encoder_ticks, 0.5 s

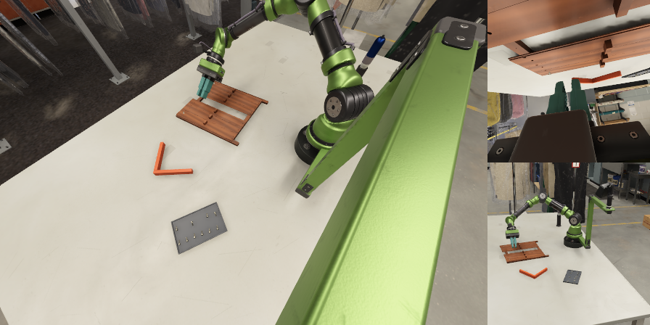R joints 36 59 46 82 -5 67 56, 493 94 73, -3 77 -64, -100 -3 1, 10. Camera 19 448 528, 28 -38 -88, -80 -59 0
2462,2723,2570,2982,1993,2813,2681,10

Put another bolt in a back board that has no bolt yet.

2284,2607,2545,3080,1932,2745,2795,10
